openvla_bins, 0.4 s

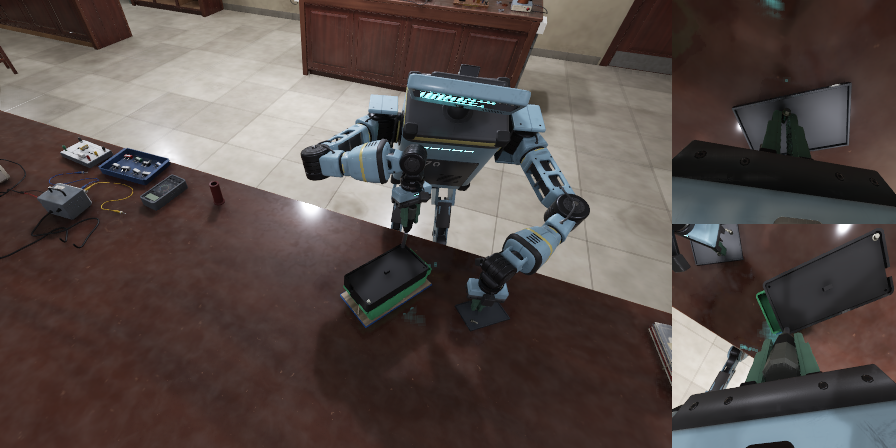R 232 -10 1079, 7 82 57, -91 29 -30, 29. L 464 273 1130, -1 70 72, 99 11 -10, 9. Base. Camera 1009, 1 -70 -72

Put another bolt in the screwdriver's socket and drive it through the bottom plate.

128 129 129 128 128 128 44 128 128 128 128 128 128 0 128 128 128
